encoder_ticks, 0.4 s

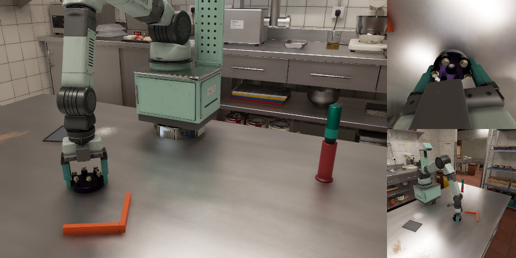R joints 6 60 8 102 -20 20 -25, 475 -31 19, -1 0 -100, 66 -75 0, 83. Camera 1084 568 480, -84 -40 -36, -42 91 0
2118,2725,2138,3203,1823,2280,1760,83

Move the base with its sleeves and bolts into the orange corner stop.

2109,2720,2154,3146,1838,2344,1765,74
